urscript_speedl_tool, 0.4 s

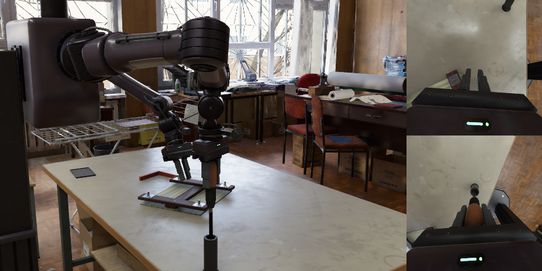R 20 380 1167, 0 100 0, -58 0 -82, 34. L -67 488 1558, 29 86 -42, -83 1 -56, 16. Base. Camera 651, 0 21 98, 100 0 0

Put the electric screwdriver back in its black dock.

speedl(in_tool([0.002, 0.000, 0.138, 0.00, 0.00, 0.00]), a=5) # right
rq_move(253) # right
speedl(in_tool([0.000, 0.000, 0.000, 0.00, 0.00, 0.00]), a=5) # left
rq_move(219) # left
set_base([0.000, 0.000, 0.000])
